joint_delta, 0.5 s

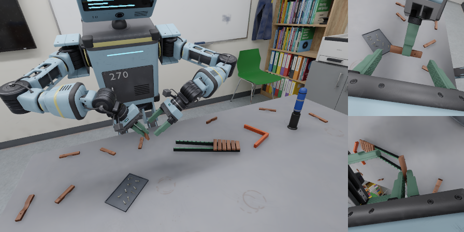R joints 98 33 -90 106 89 -53 -110, 450 -2 161, 0 57 -82, 0 -82 -57, 6. L joints 90 46 -84 109 108 -39 -45, 451 40 183, 0 -82 -57, -100 0 1, 99. Torso joints 450. Base. Camera 1097 -61 585, -84 25 -49, 32 95 -7

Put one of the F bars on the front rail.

R500500500500500500500494 L492469486488467522524500
